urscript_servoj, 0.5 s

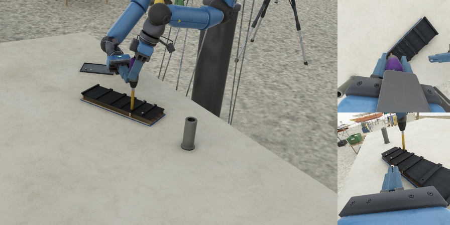R joints -13 6 45 91 -62 54, 409 65 72, 17 94 -29, 98 -17 0, 2. L joints 7 -1 102 12 -85 -39, 492 217 171, 30 -17 -94, -54 -84 -2, 38. Torso joints 816. Base. Camera 1222 1281 735, -57 -67 -48, -79 61 9
servoj([-0.2337, 0.1119, 0.7808, 1.5931, -1.0770, 0.9492]) # right
rq_move(251) # right
servoj([0.1155, -0.0204, 1.7806, 0.2125, -1.4771, -0.6751]) # left
rq_move(153) # left
set_torso([0.816])
set_base([0.000, 0.000, 0.0000])

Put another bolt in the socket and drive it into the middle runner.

servoj([-0.2341, 0.1134, 0.7784, 1.5933, -1.0764, 0.9490]) # right
rq_move(255) # right
servoj([0.1157, -0.0127, 1.8382, 0.2188, -1.5461, -0.6597]) # left
rq_move(180) # left
set_base([0.000, 0.000, 0.0001])
